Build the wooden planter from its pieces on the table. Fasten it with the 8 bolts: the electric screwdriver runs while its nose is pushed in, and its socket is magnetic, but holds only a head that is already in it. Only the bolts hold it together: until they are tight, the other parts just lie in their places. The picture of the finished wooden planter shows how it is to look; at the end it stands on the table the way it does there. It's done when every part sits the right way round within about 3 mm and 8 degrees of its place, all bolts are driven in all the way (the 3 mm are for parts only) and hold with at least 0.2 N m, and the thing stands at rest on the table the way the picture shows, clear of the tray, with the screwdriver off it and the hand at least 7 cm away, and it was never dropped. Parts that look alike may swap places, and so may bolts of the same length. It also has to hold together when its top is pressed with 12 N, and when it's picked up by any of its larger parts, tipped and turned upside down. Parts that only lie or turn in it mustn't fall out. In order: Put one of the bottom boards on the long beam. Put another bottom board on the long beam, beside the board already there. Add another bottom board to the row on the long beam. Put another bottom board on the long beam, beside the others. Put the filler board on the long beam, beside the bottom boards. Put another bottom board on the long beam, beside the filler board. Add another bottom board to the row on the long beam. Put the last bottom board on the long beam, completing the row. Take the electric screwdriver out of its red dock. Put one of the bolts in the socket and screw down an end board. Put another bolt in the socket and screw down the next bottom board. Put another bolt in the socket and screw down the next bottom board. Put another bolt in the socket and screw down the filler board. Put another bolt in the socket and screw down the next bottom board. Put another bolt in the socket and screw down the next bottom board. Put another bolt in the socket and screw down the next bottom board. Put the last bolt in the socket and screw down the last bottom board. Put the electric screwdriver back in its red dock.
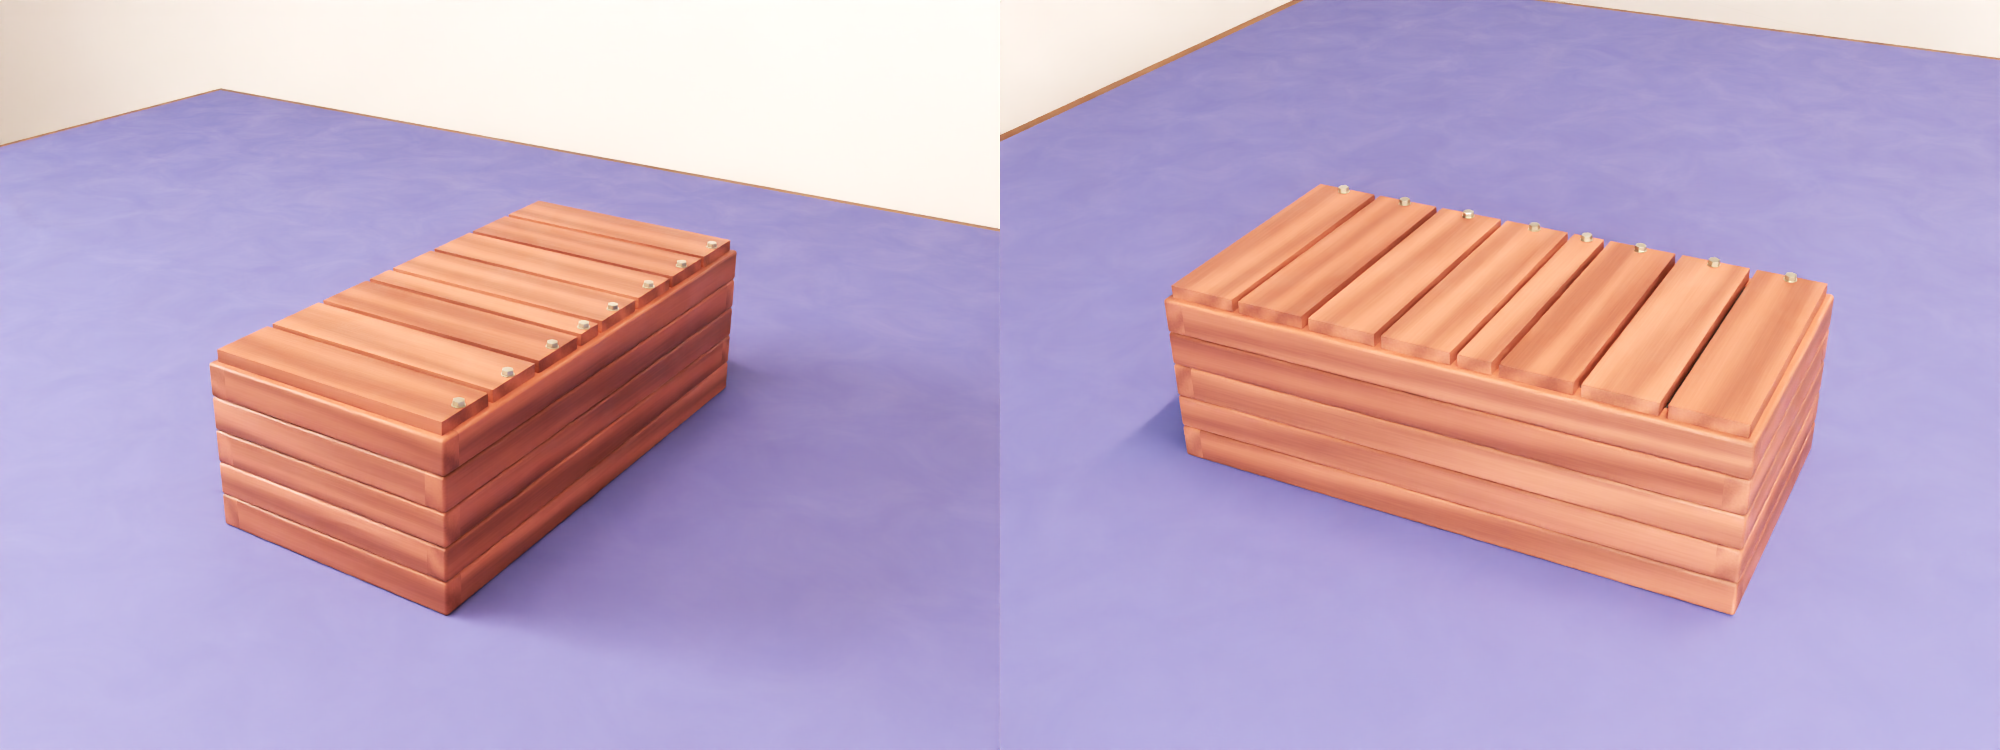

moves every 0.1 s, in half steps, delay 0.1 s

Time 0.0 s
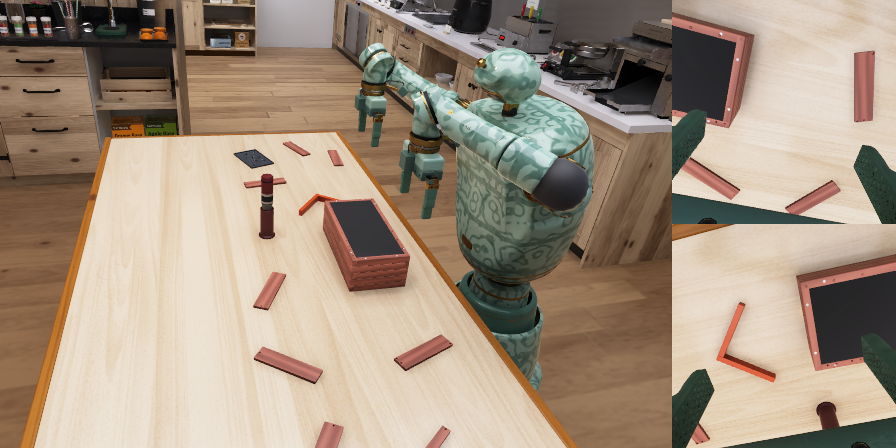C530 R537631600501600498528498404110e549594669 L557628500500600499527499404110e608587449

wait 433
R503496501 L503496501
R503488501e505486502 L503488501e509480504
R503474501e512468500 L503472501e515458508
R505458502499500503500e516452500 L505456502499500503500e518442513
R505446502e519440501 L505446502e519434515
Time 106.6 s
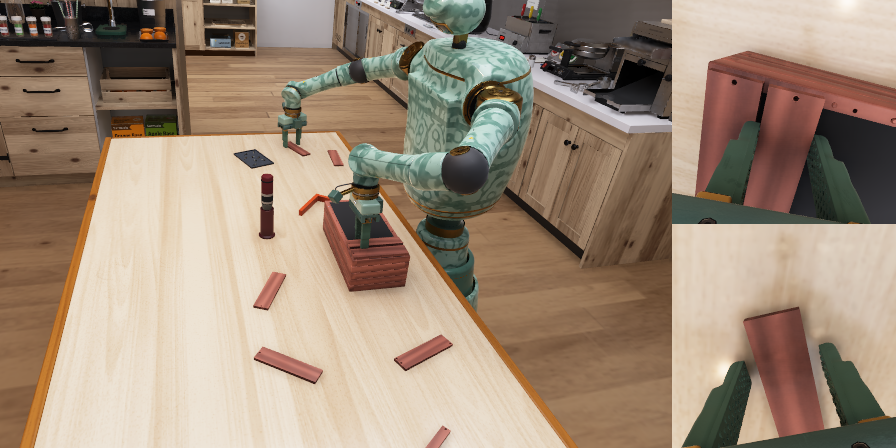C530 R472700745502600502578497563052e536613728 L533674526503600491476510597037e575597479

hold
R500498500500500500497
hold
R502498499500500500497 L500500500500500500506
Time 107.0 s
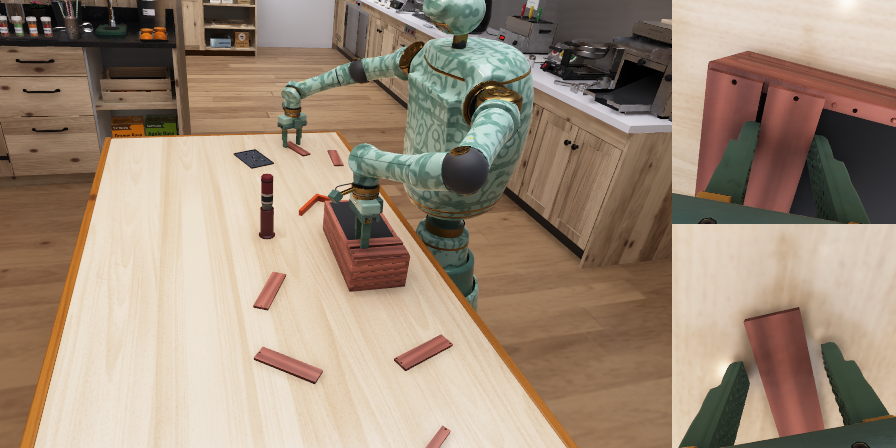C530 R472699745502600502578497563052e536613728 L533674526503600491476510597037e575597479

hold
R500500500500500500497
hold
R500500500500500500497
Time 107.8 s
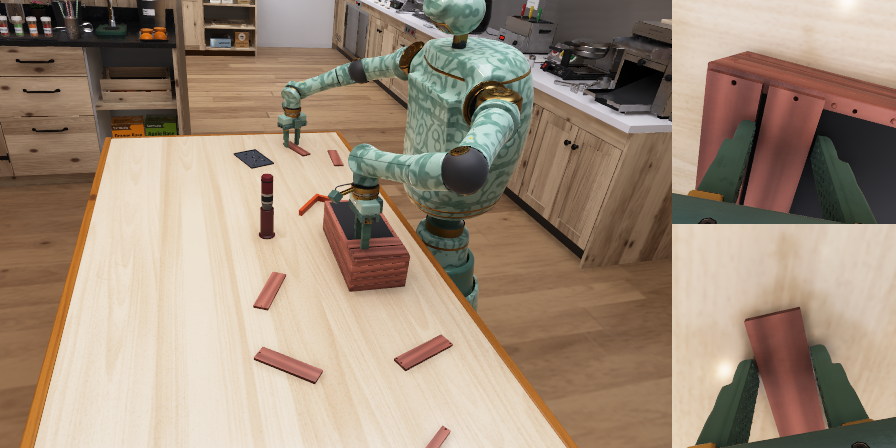C530 R472699745502600502578497563040e536613728 L533674526503600491476510597043e575597479

hold
R500500500498500501497
hold
hold
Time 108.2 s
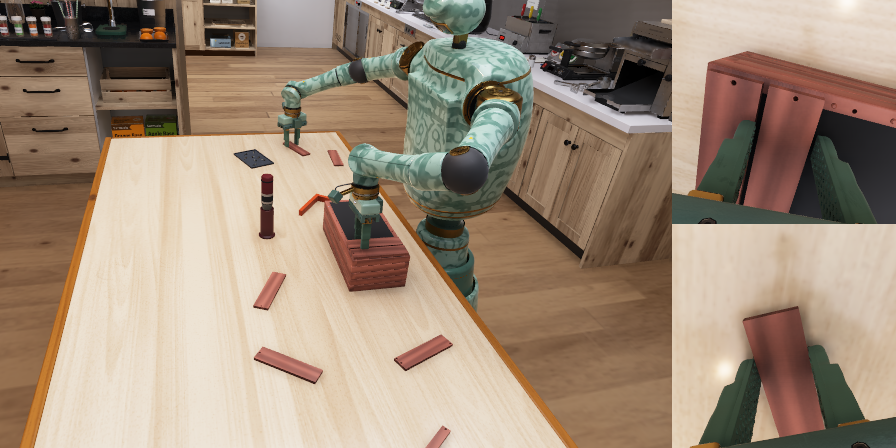C530 R472699745502600502578497563037e536613728 L533674526503600491476510597043e575597479

hold
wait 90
R500490500 L500488500
R502472499 L500472500
R500456500 L501458502
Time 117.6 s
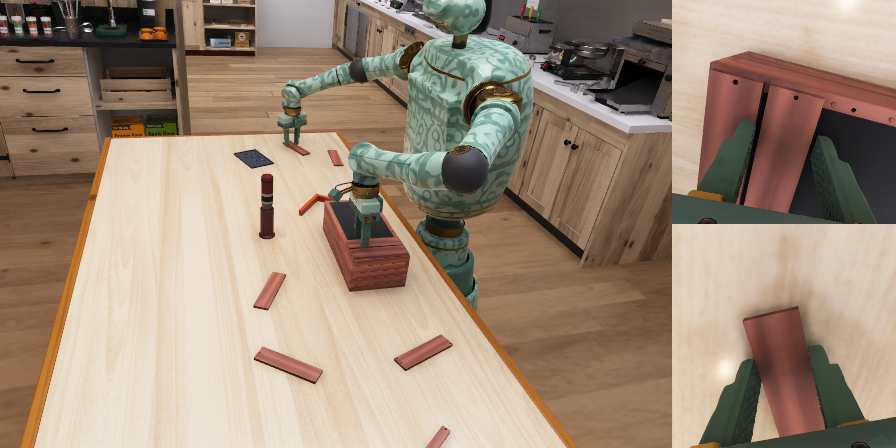C530 R472697745502600502578498563037e537611729 L533672526503600491476510597043e575596479

R500446500 L503448501
R500450500 L503450501
R503460501 L502460499
R502476499500500500500 L500476500
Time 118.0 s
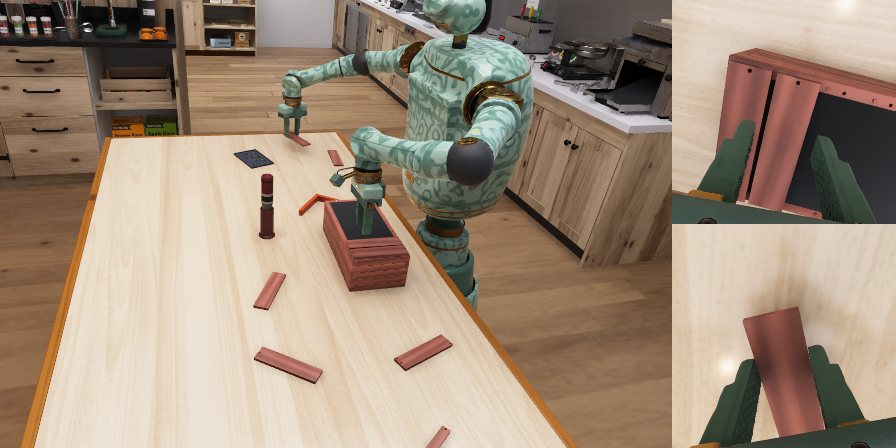C530 R472688745502600502578498563037e539607732 L533663526503600491476510597043e576592478

R500488500 L500490500
hold
hold
hold
B500501500
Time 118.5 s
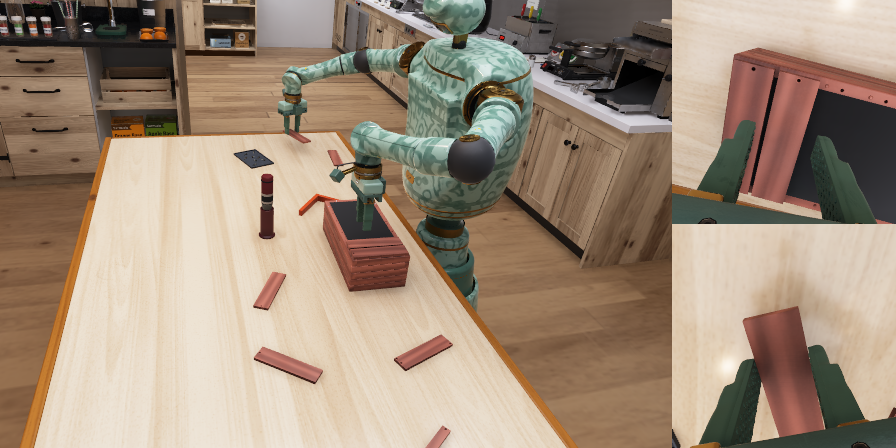C530 R472686745502600502578498563037e539605733 L533661526503600491476510597043e576590478

B500508500
B500520500
B500533500
B500544500
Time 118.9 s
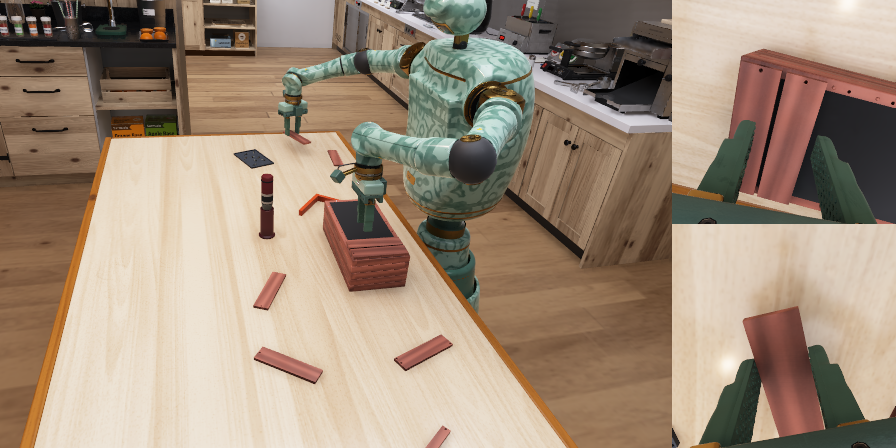C530 R473686742502600501578498563037e540605729 L534661523503599490476510596043e577590474

B501551500
B501555500
B500557500
B500555500
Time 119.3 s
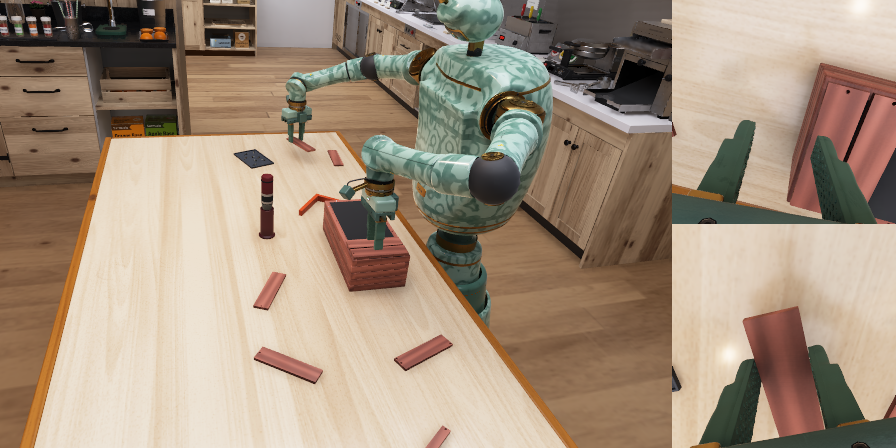C530 R478686721502600501578498563037e546605709 L540661503503599490476510596043e582590454

B501551500
B501542500
L499498503 B500531500
B500519500
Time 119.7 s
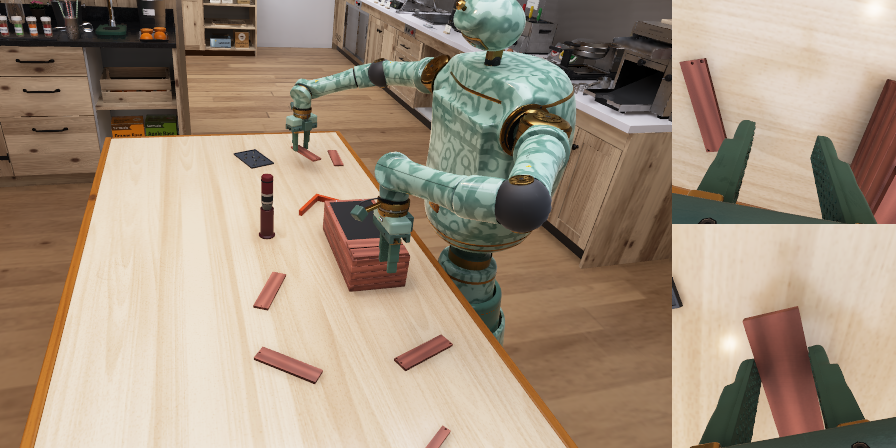C530 R484685700501600502578498563037e551605688 L545661481503600491476510597043e588591434

hold
hold
hold
hold
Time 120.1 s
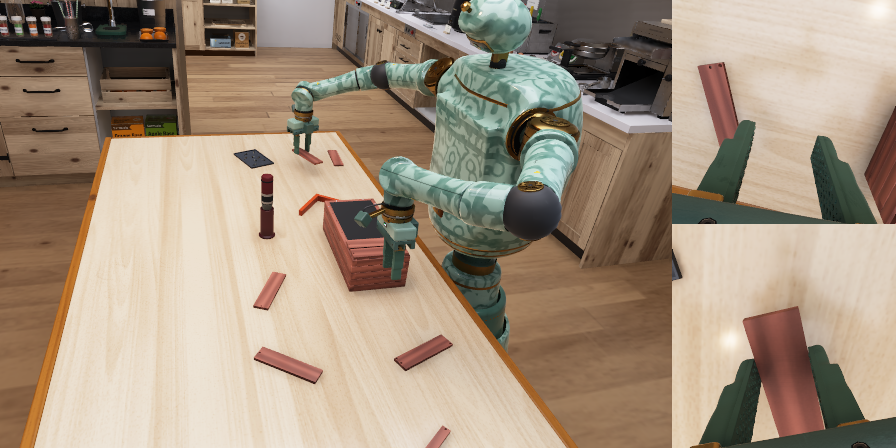C530 R485686696502600502578498563037e552605684 L546661477503600491476510597043e589590429

hold
hold
hold
hold
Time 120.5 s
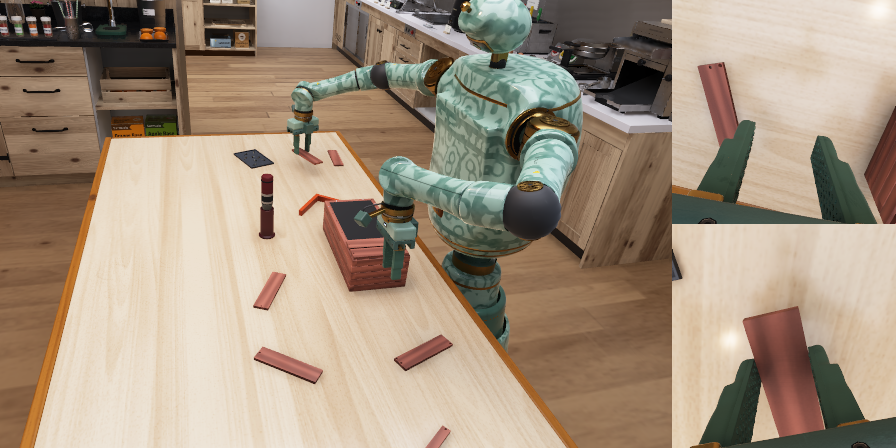C530 R485686696502600502578498563037e552605684 L546661477503600491476510597043e589590429

hold
hold
hold
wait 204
Re504514500
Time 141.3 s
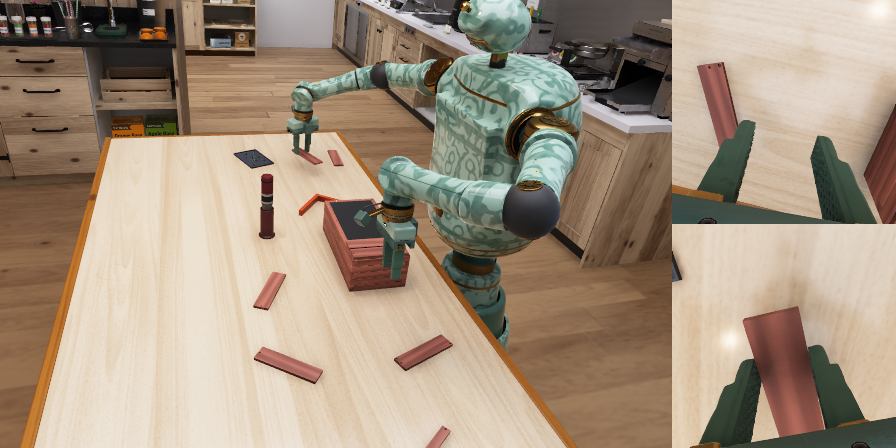C530 R485686696502600502578498563037e552605684 L546661477503600491476510597043e589590429

Re508522498
Re507524496
Re505522497
Re505524497
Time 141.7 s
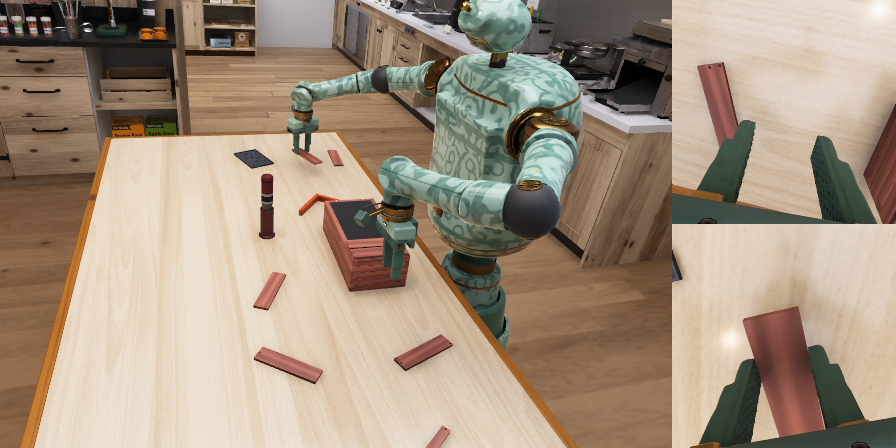C530 R485686696502600502578498563037e553608683 L546661477503600491476510597043e589590429

Re506526494
Re505524493
hold
hold
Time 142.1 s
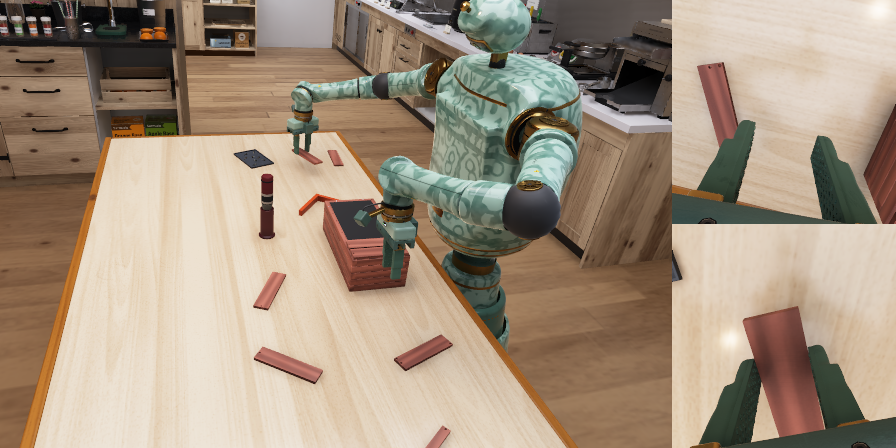C530 R485686696502600502578498563037e555614682 L546661477503600491476510597043e589590429

hold
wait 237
L505506493500498500505
L512518480501494502500
L519532464504488503507
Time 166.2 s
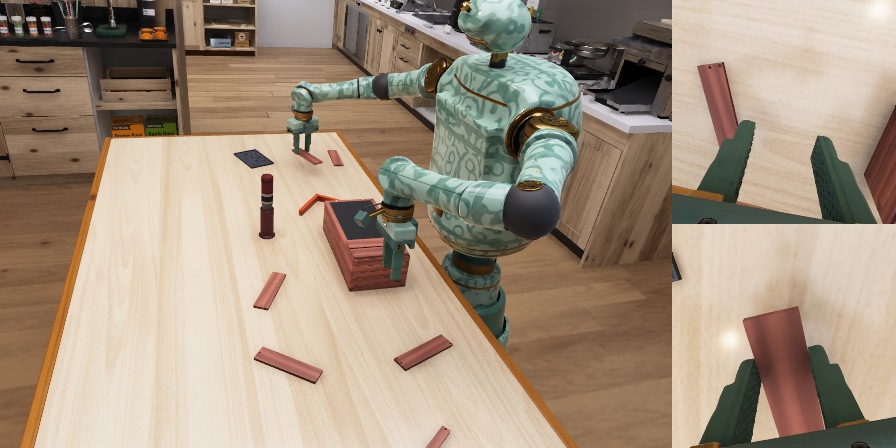C530 R485686696502600502578498563037e555614682 L547661477503599490475510596045e589591429

L529546448506478503500
L533554439507472505509
L534556436507470505500
L534554436507470505500
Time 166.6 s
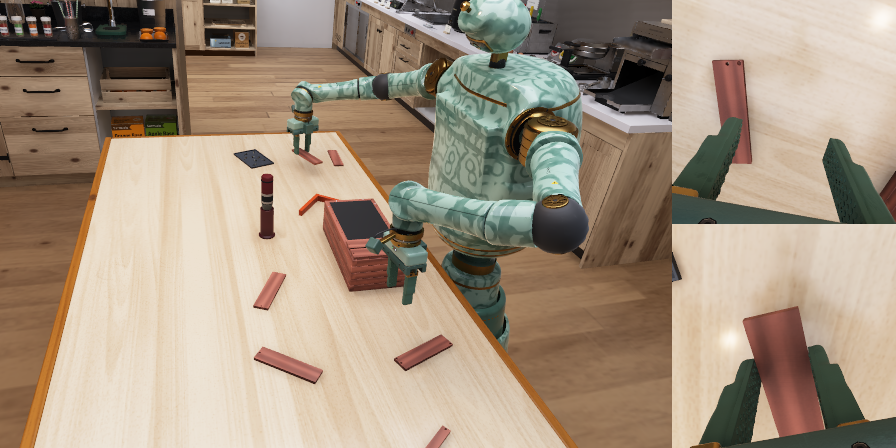C530 R485686696502600502578498563037e555614682 L552670467502600495462505592061e602595425

L531552440507472505500
L527544449506478503500
L518532463503486501500
L511518478501494502505
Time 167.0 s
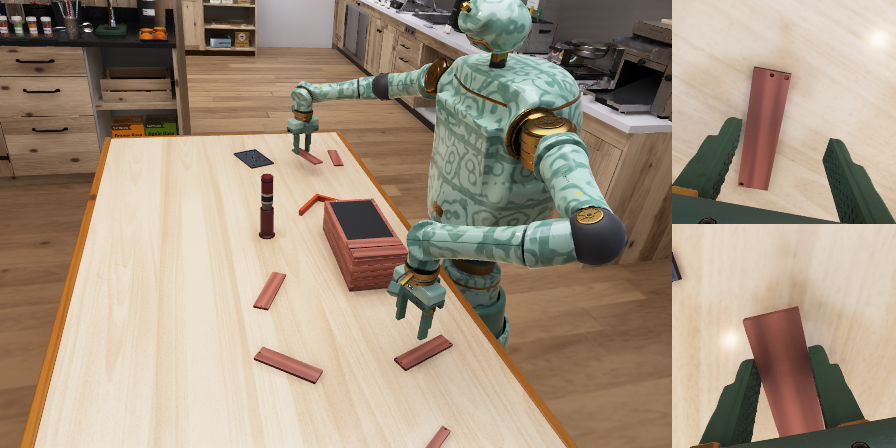C530 R485686696502600502578498563037e555614682 L558682455500600501444499583061e616597423

hold
L501500497500500500497
hold
hold
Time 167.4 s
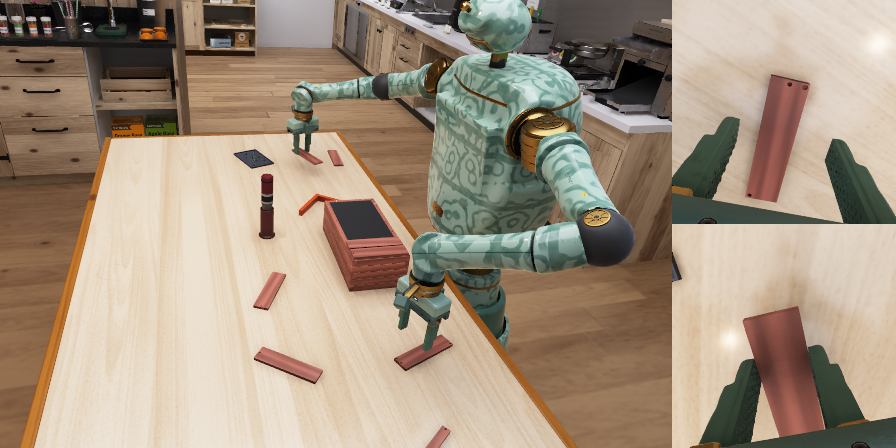C530 R485686696502600502578498563037e555614682 L560684452499600501442499581063e618597423

hold
hold
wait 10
L503502501500500500497
L510512506
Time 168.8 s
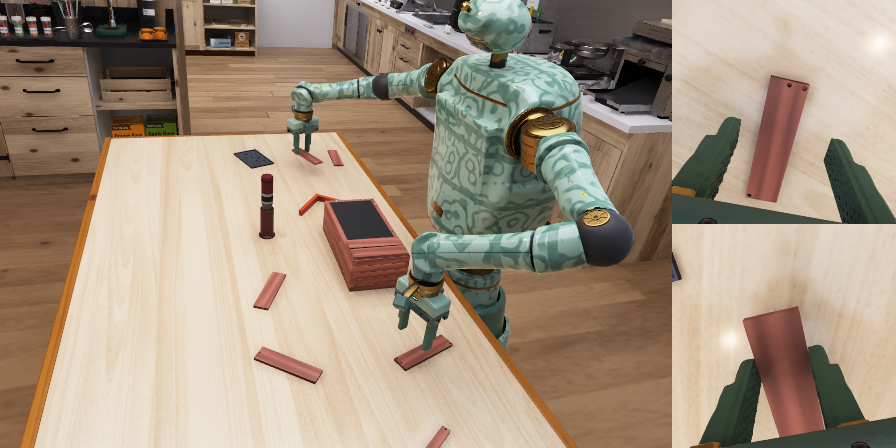C530 R485686696502600502578498563037e555614682 L559684452499600501442499581062e618597423

L521524514500500500497
L531540519
L538550525500500500497
L532546521
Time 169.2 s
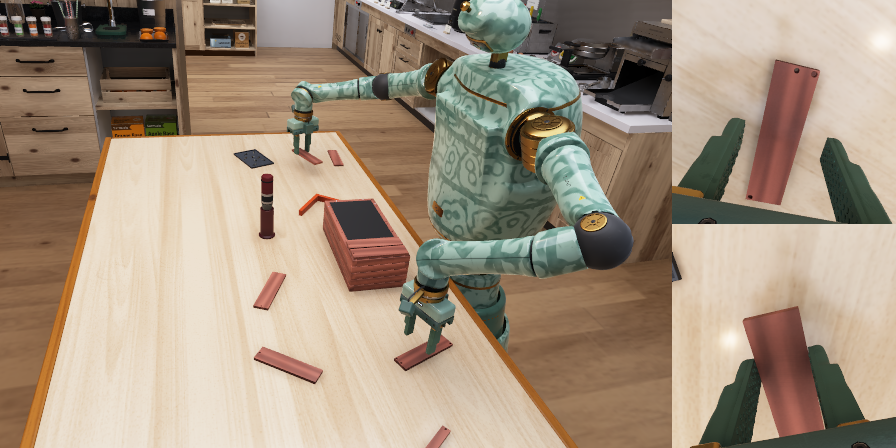C530 R485686696502600502578498563037e555614682 L564691455500600501442499581054e618599423

L522538515500500500497
L512532509
L506526503
L503514501
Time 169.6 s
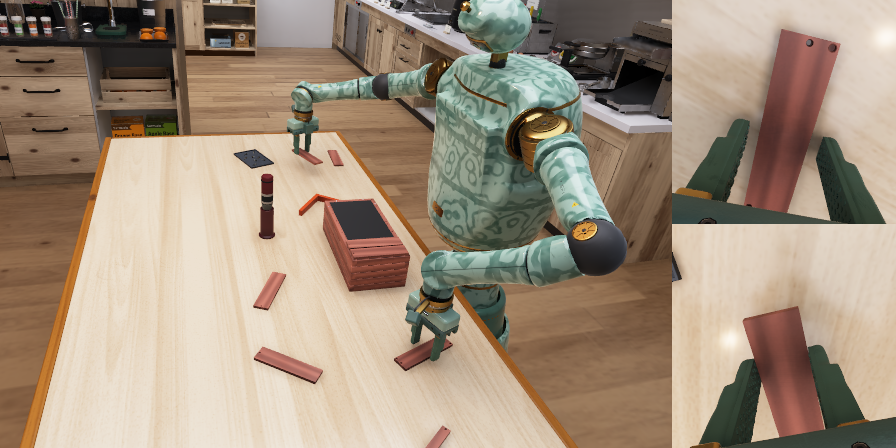C530 R485686696502600502578498563037e555614682 L568699458500600501442499581051e617603424

hold
hold
L500500500500500500503
hold
L500500500500500500497
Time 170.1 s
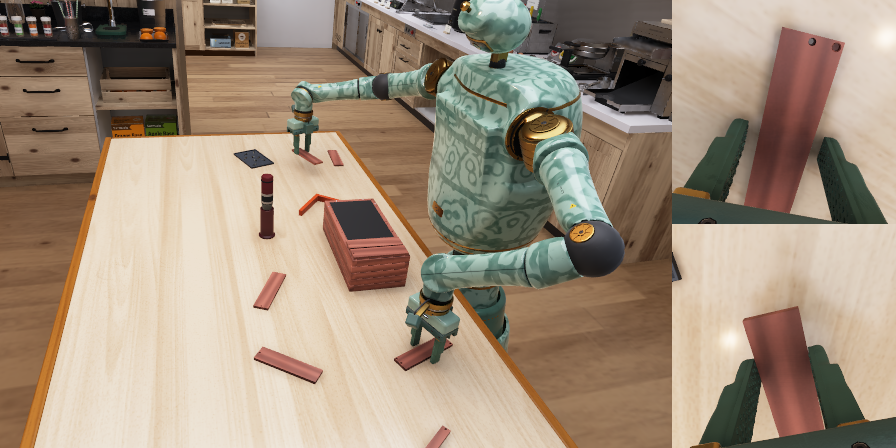C530 R485686696502600502578498563037e555614682 L568700458499600501442499581054e617603424

hold
L502498499500500500497
hold
L501500502500500500497
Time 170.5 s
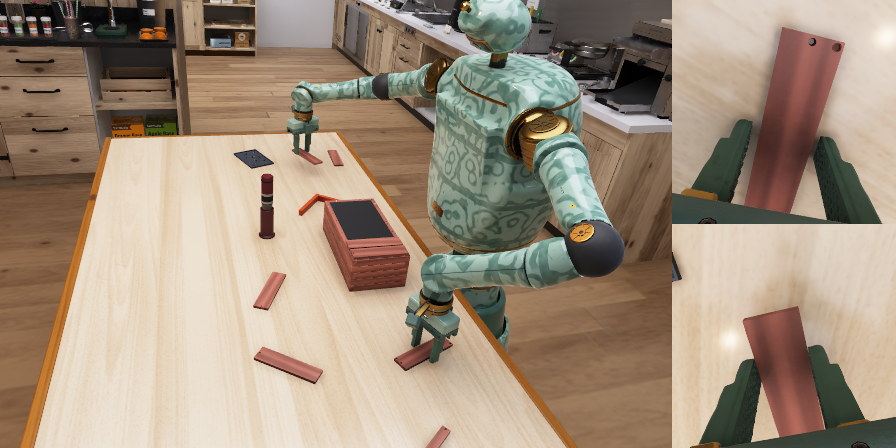C530 R485686696502600502578498563037e555614682 L569700457500600501442499581047e617603424

L501500502
L500500500500500500497
hold
L500498500500500500497
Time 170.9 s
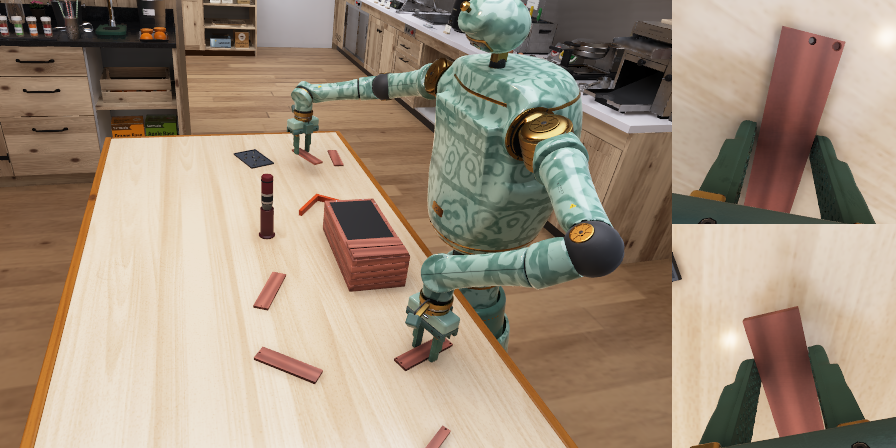C530 R485686696502600502578498563037e555614682 L568700458500600501442499581041e617603424

hold
L500500500501500502497
hold
L502500499500500500497
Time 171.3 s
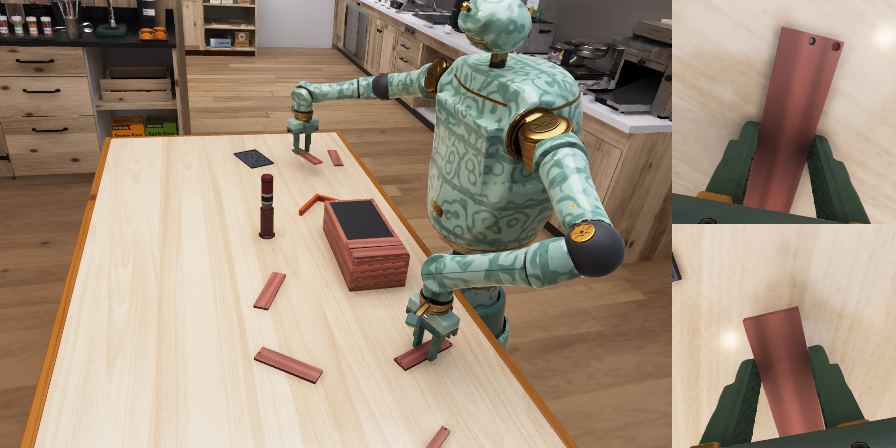C530 R485686696502600502578498563037e555614682 L568700458499600501442498581037e617603424

hold
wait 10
L500494500
L500480500
L500464500
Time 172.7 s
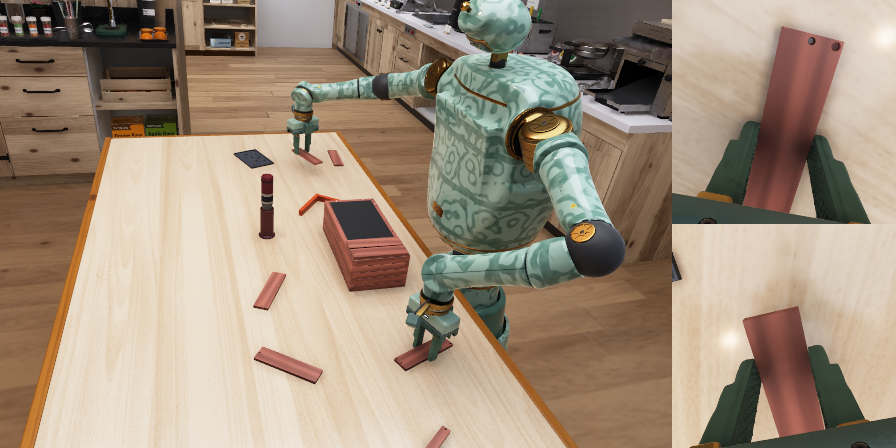C530 R485686696502600502578498563037e555614682 L568700458499600501442499581037e617603424

L501450502
L501446502
L501454502
L500468500
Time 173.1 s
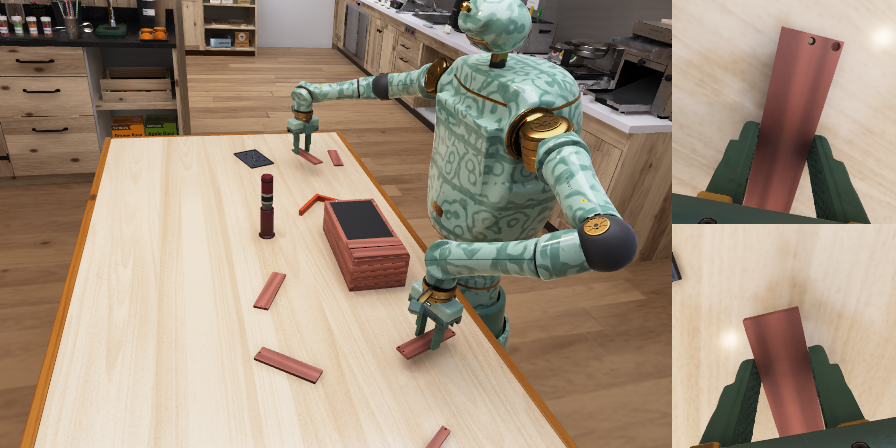C530 R485686696502600502578498563037e555614682 L569690458499600501442499581037e621600423

hold
hold
hold
hold
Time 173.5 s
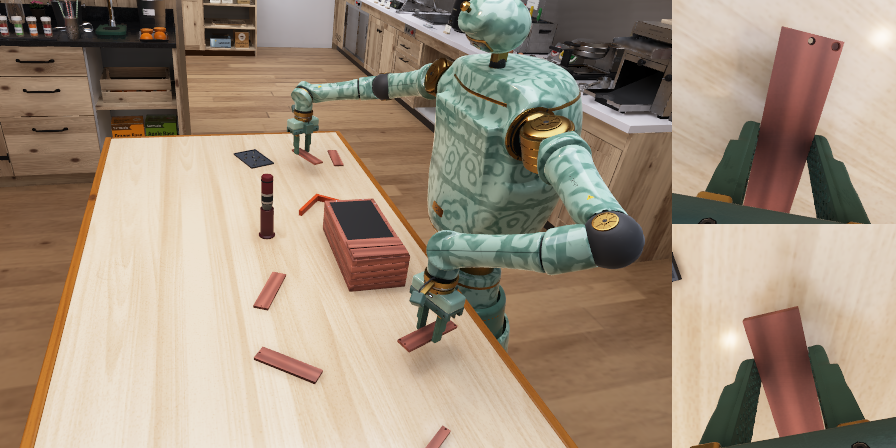C530 R485686696502600502578498563037e555614682 L568686458499600501442499581037e622598423

L502498499 B499500500
B490500500
B476499500
B463499500
L506496503 B459499500
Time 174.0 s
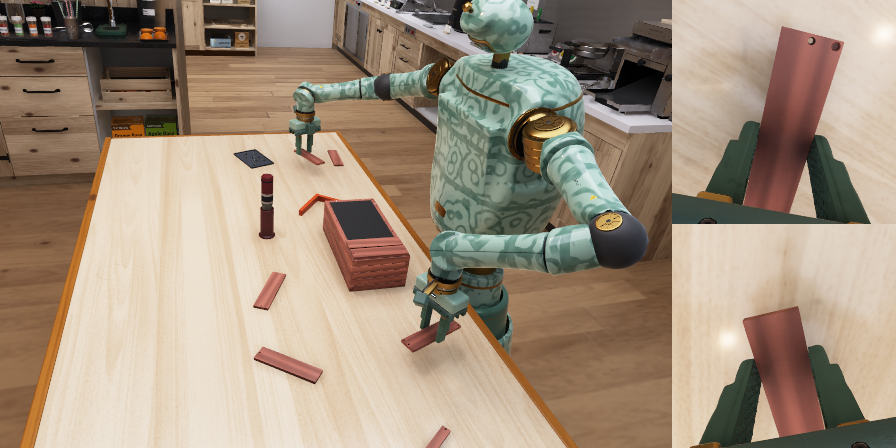C530 R489686697502600502578497563037e559614684 L572687459500600501442499581037e627598424

B464499500
B480499500
hold
hold
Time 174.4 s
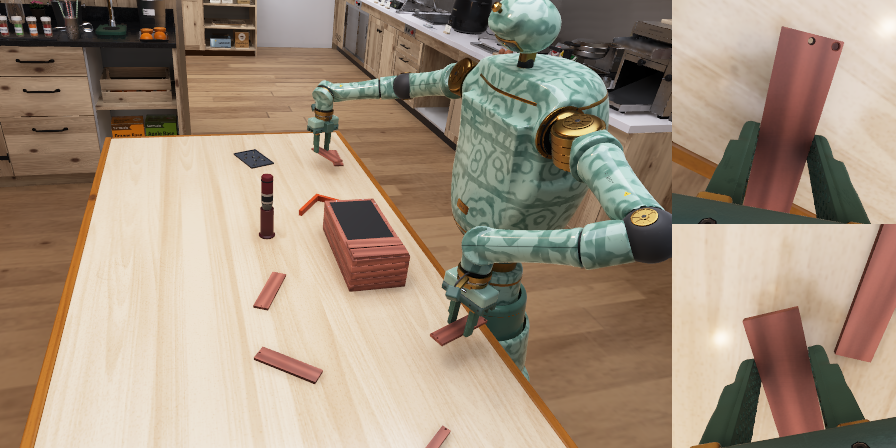C530 R503685702501600502578498563037e572614688 L587686463499600501442498581037e640598428

hold
hold
hold
hold
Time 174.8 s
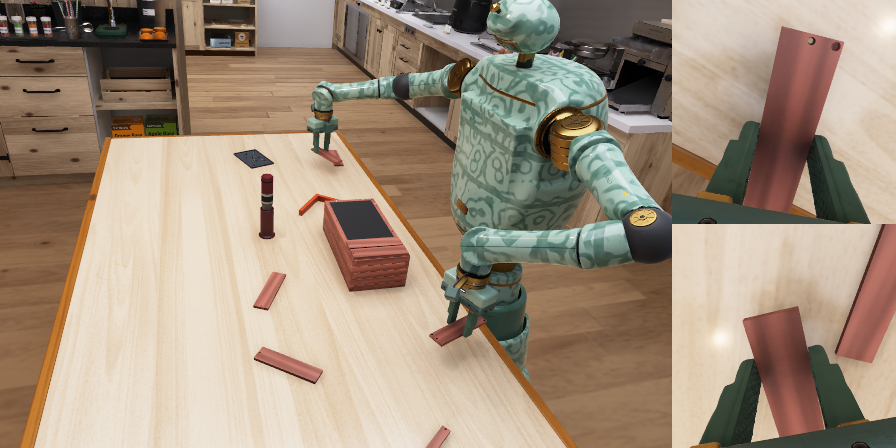C530 R503686702502600502578498563037e573614688 L587686463499600501442499581037e640598428

hold
hold
hold
hold
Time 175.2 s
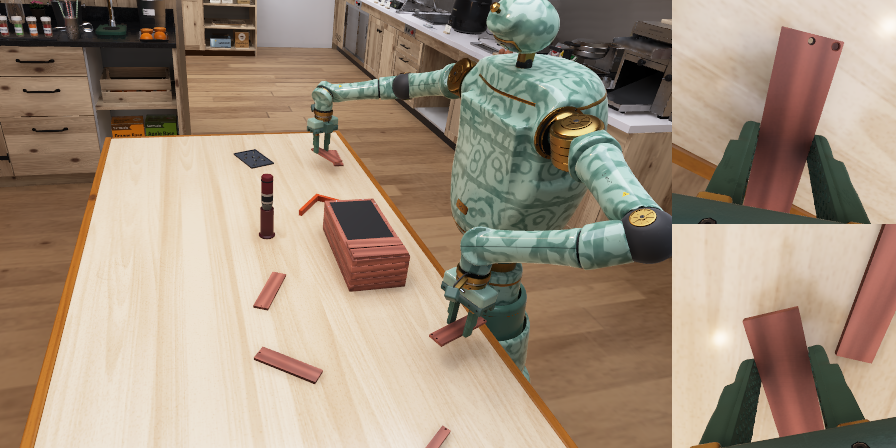C530 R503686702502600502578498563037e573614688 L586686463499600501442499581037e640598428

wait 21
R502496495
R504488475500496500500
R508478452500490500500
R511468428500474500500
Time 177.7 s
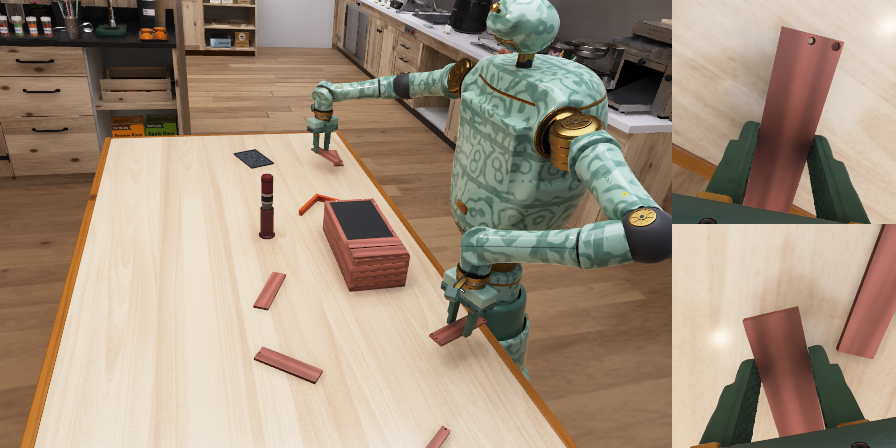C530 R503685700502600502577498564037e573613689 L586686463499600501442499581037e640598428

R513462411500454500500
R513460402499434498500
R513458399499420498500
R513454399497412499500
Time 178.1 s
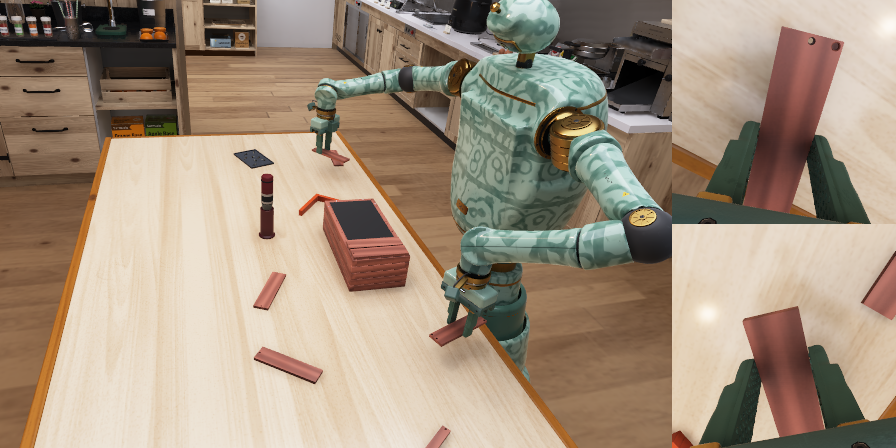C530 R505678682501600503554497584037e576608692 L586686463499600501442499581037e640598428

R514454401497410499500
R514458401499410498500
R515460398499412498500
R518462395497410499500
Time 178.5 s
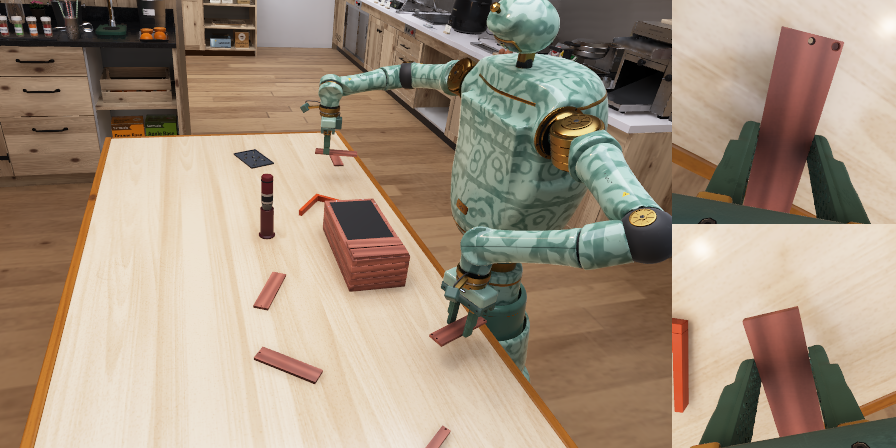C530 R508667658499600503484497599037e572606690 L586686463499600501442499581037e640598428

R520464395497410499500
R521470397500412500500
R525474395500412500500
R528478396499412498500
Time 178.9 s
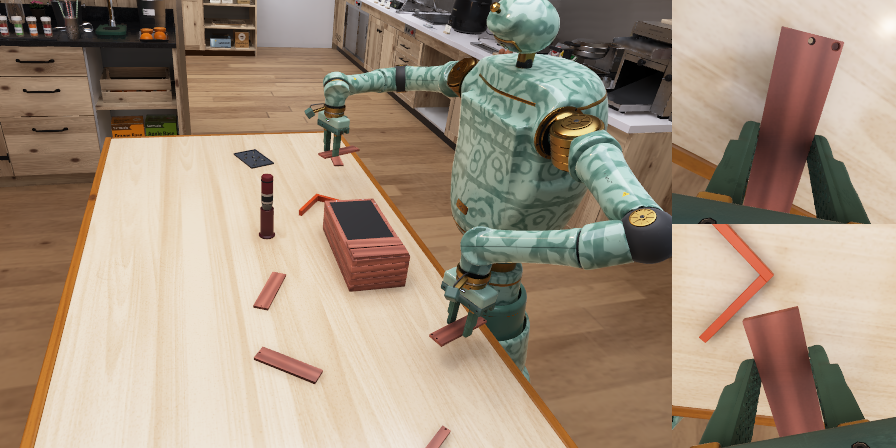C530 R513661636498600502427497568037e564609685 L586686463499600501442499581037e640598428

R532482396499412498500
R535486397499412498500
R538490398499412498500
R539496401497412499500e453514443
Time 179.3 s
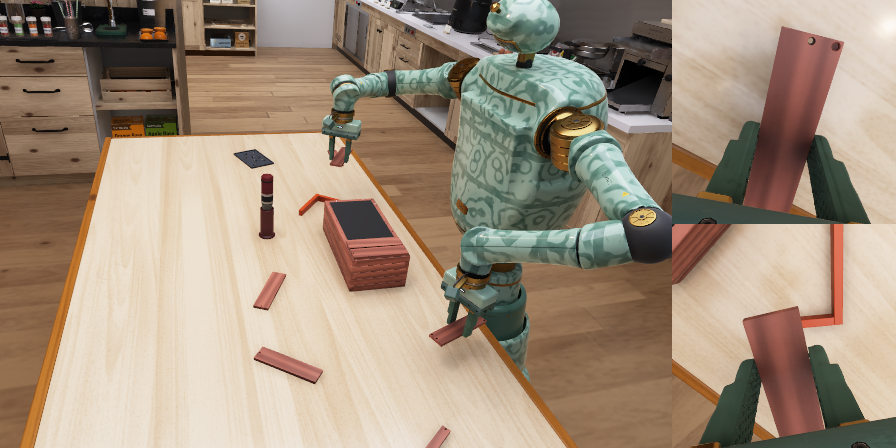C530 R520657614498600501401498510037e554611675 L586686463499600501442499581037e640598428

R544500401497410499500
R545502403500414500500
R546502400500412500500
R544502401499414498500
